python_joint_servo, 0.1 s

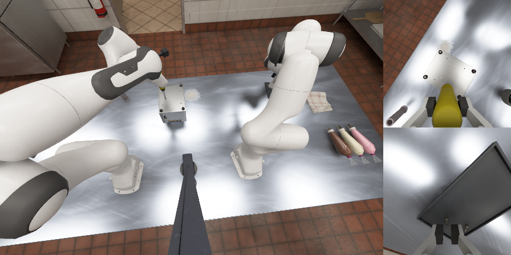R joints -12 39 -22 115 28 31 -91, 545 -703 33, 0 0 -100, -60 80 0, 11. L joints 3 -34 31 151 46 42 -58, 414 93 351, 23 -40 -89, -87 -50 0, 32. Camera -102 -6 889, 39 -4 -92, -11 -99 0
right.servo_j([-0.214, 0.683, -0.384, 2.003, 0.487, 0.543, -1.583])
right.gripper.move(0.011)
left.servo_j([0.053, -0.596, 0.536, 2.642, 0.810, 0.735, -1.012])
left.gripper.move(0.032)

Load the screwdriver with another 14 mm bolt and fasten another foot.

right.servo_j([-0.196, 0.658, -0.400, 2.002, 0.467, 0.568, -1.559])
right.gripper.move(0.014)
left.servo_j([0.056, -0.593, 0.539, 2.652, 0.814, 0.722, -1.018])
left.gripper.move(0.000)
